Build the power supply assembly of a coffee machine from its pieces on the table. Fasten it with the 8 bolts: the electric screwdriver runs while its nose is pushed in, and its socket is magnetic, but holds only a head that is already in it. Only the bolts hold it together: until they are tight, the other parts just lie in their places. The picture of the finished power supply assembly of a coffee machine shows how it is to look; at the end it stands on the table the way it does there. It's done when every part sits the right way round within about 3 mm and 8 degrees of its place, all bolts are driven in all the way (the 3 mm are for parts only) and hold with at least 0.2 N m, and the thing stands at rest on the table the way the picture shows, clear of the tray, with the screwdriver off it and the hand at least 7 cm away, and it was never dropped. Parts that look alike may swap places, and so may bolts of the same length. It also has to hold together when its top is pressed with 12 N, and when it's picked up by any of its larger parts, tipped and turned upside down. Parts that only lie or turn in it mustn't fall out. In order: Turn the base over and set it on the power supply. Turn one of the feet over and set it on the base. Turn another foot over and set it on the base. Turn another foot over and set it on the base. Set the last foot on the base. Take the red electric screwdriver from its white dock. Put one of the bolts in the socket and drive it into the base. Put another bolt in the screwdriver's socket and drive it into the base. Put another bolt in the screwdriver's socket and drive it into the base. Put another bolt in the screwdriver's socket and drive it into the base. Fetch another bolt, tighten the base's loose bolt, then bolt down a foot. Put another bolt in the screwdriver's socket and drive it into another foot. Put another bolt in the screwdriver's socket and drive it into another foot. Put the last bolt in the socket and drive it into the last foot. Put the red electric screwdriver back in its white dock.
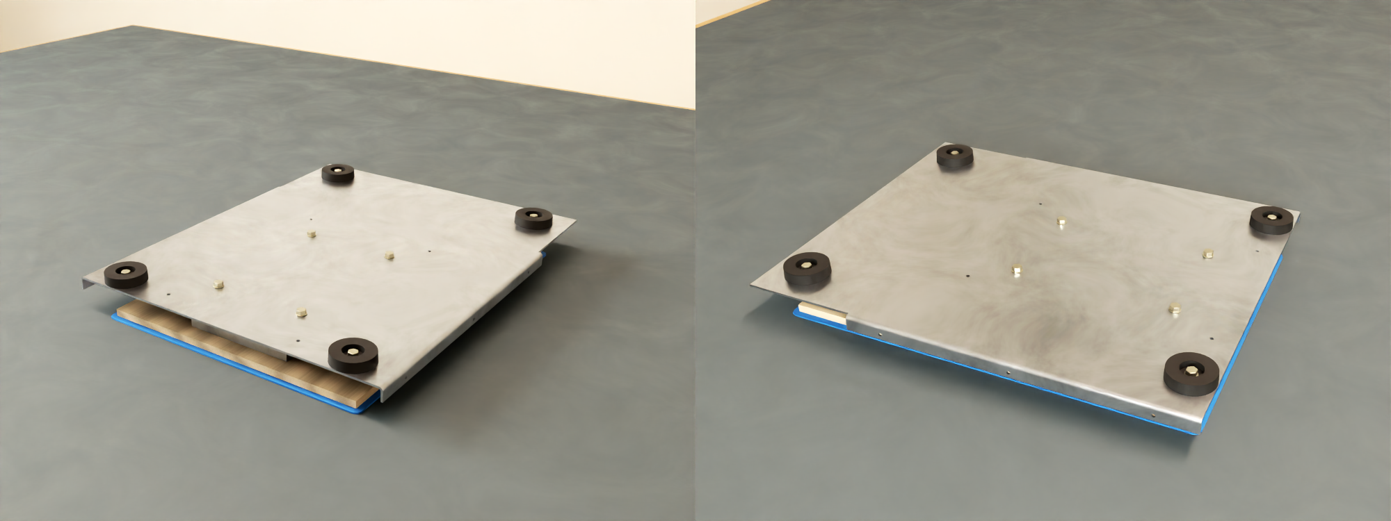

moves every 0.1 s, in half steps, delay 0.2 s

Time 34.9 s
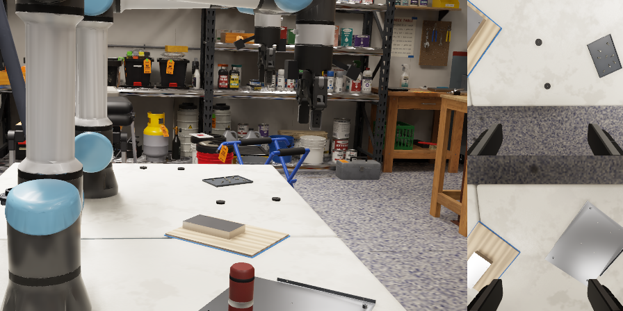C511 R537539544500600500513500401085 L523528685500600501487499599085

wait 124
R500508497500502500460 L498506494500502500500
R503524492500508500460 L492516478500506500500
R504546483500516500460 L485530461500510500500
R505568475500524500460 L477544443500514500500
R505582469500530500472 L471554430500518500500
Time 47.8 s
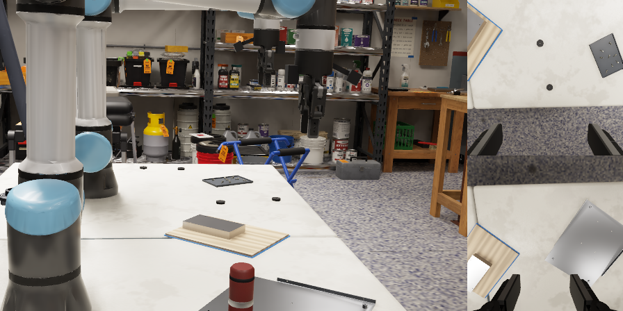C511 R538543543500600500509500400043 L522531682500600501490499599085

R505588466500532500500 L469558424500518500500
R506594464499534498500 L468560420500520500500
R506596464499534498500 L469560421499520498500
R506594464500532497500 L469558421499520498500
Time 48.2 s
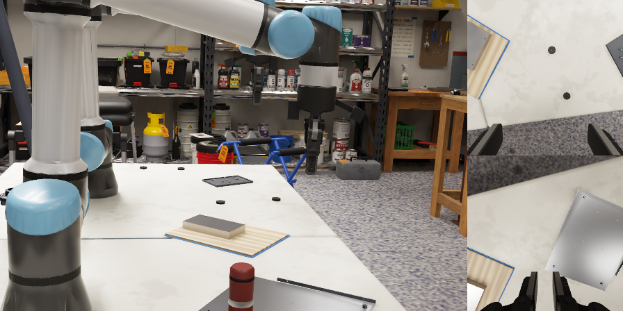C511 R539561536499600500486500401016 L515543667500600501503499600085

R503594463500532497500 L471560420499520498500
R504592468500530500500 L469562418497520500500
R505586478500522500500 L469560421498520501500
R501574486499514498500 L469558421500520500500
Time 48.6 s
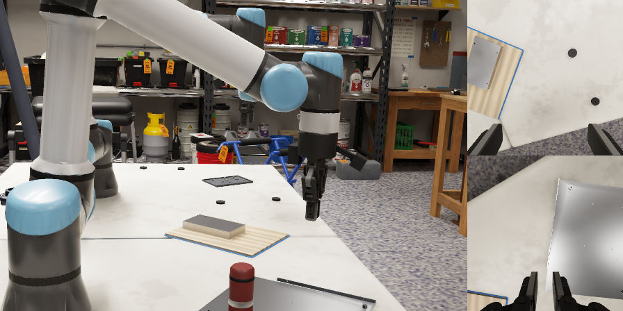C511 R540582528499600500462500407016 L509556649500600501518499598085

R499556493 L468562420499520498500
R502534499 L468562420497520500500
R500514500 L469562421497520500500
L469560421499520498500
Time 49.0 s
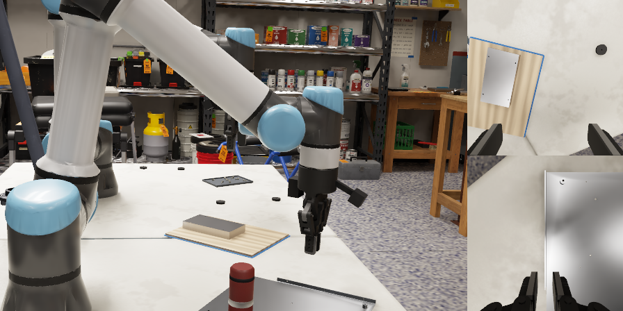C511 R540596526499600500454499411016 L502569631500600501533499594085

L469560421499520498500
L471560427497518500500
L474564436498516501500
L482562455498512501500
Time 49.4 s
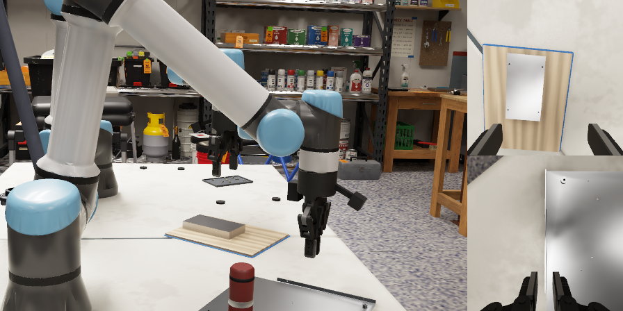C511 R540597526500600500455500411016 L495582614500600501547499588085

L493552480
L500536494
L503516500
L501504502499500498500
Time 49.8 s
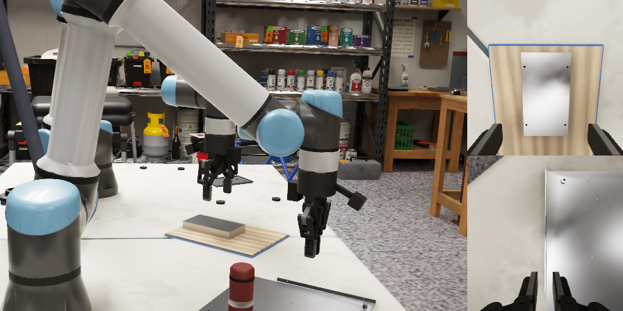C511 R540597526500600500455500411016 L492595606499600501553500585085

hold
hold
hold
hold
hold
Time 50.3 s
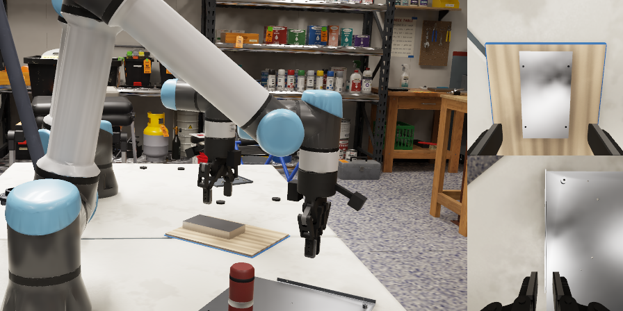C511 R540597526500600500455500411016 L492596606500600500553500585085

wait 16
R500506500 L500504500
R500518500 L500518500
R500532500 L501536502
R499544498 L501550502
R499548498 L501554502
R499540498 L500550500
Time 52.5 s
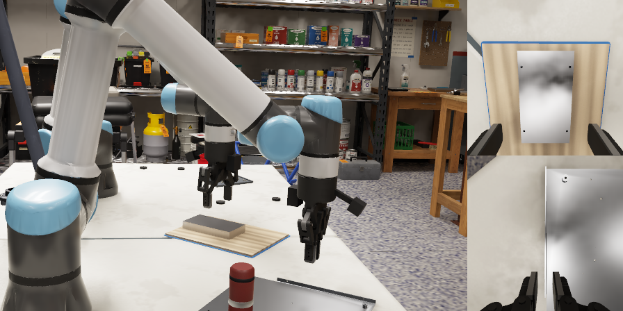C511 R540600526500600500455500411016 L492600607500600500553500585085

R499530498 L500544500
R499520498 L500536500
R500518500 L501526502
R501516502 L500514500
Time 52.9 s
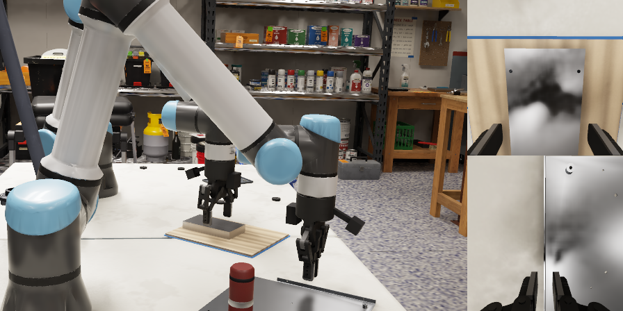C511 R540609525499600500455500411016 L492611607500600500553500585085

R500514500500500500492 L500504500500500500470
R500510500
R500506500
R498504501
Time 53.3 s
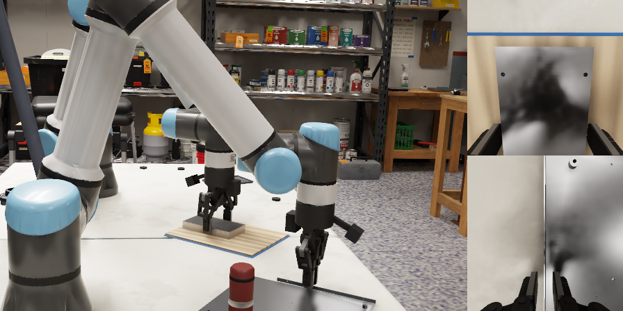C511 R540613525499600500455499411013 L493614607500600500553500585077

hold
R500502500
R500502500
R500502500
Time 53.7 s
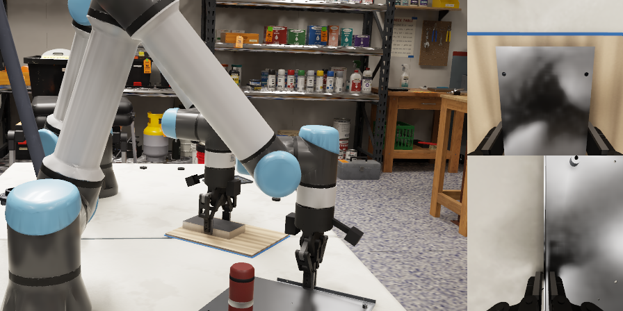C511 R540614526499600500455500411007 L492614607500600500553500585075

R500502500
R500502500
R500504500
hold
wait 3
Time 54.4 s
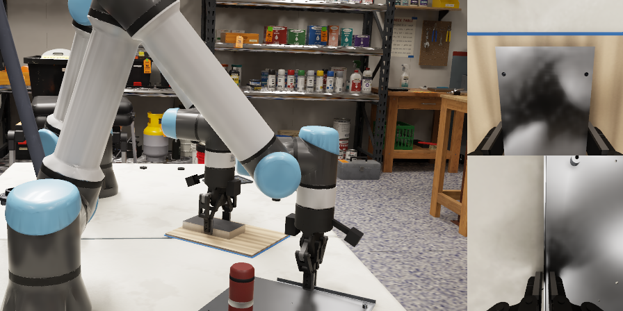C511 R540614526500600500455499411007 L492614607499600500553501585075

hold
R500502500 L501500502502500499500
R500500500500500500493
hold
R500500500
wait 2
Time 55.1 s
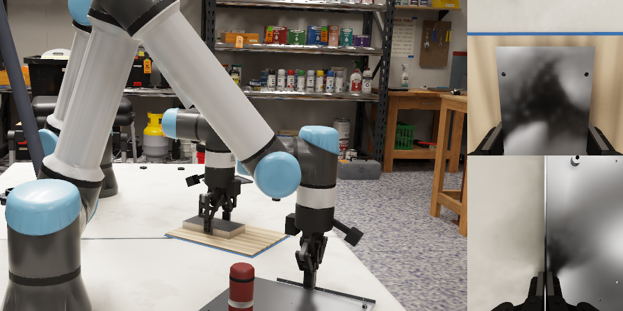C511 R540614526500600500454500411001 L492614607499600499553501585075

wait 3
L501498502
L501490502
L501480502
L501474502502504499500
L503474500500510497500
L507484502502518499500
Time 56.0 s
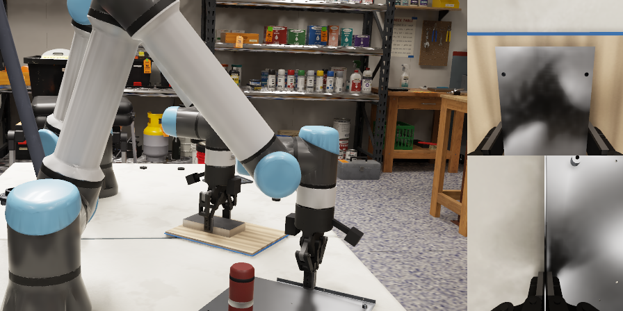C511 R540614526500600500454500411001 L493613607500600500553500585075

L508492503500526500500
L507496505500532500500
L508496506500534500500
L508496506500534500500
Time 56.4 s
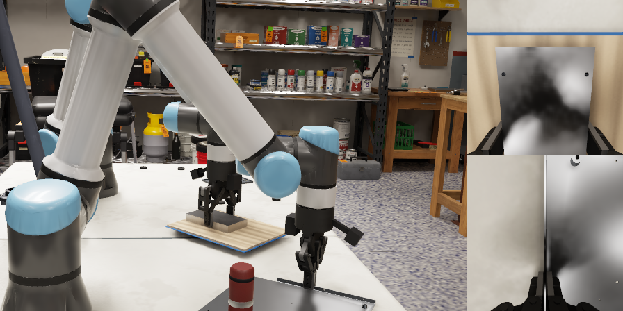C511 R540614526500600500454500411001 L494610607500600500567500575075

L508496506499534498500
L508496506499534498500
L509496508500536500500
L510496505502536499500
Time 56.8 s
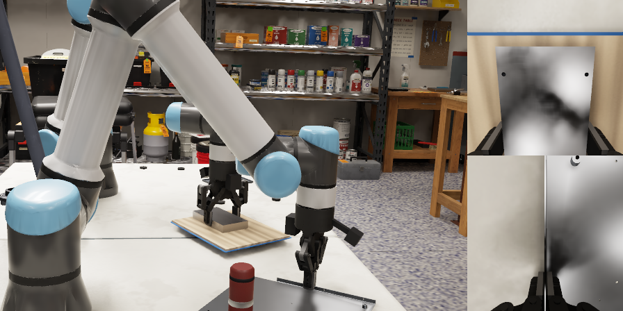C511 R540614526500600500454500411001 L495610609500600500584500554075

L510496505502532499500
L508496503500526500500
L505498503500518500500
L504500502499512498500
